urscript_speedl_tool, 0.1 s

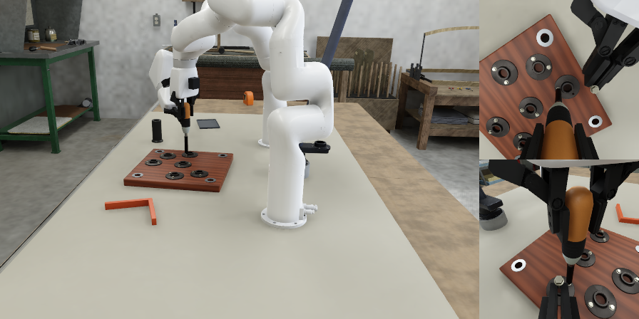R -206 414 1580, 44 48 -76, -87 1 -50, 3. L -182 365 1499, 0 100 2, 62 -1 78, 31. Camera 565, 1 34 94, 100 -2 0

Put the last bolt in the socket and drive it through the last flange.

speedl(in_tool([0.000, 0.000, 0.000, 0.00, 0.00, 0.00]), a=5) # right
rq_move(255) # right
speedl(in_tool([-0.002, 0.004, -0.059, 0.00, 0.00, 0.00]), a=5) # left
rq_move(199) # left
